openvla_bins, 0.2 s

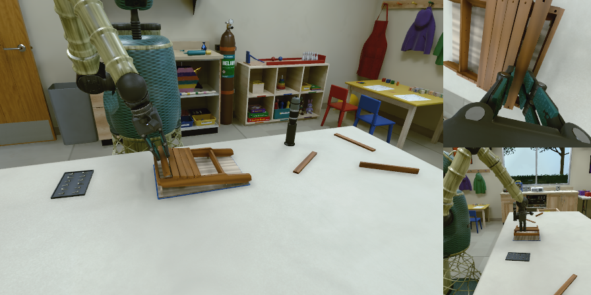R -205 13 911, 26 82 50, -92 37 -12, 20. Base. Camera 517, 2 -89 -45

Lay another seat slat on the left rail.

129 131 130 130 132 121 35 128 128 128
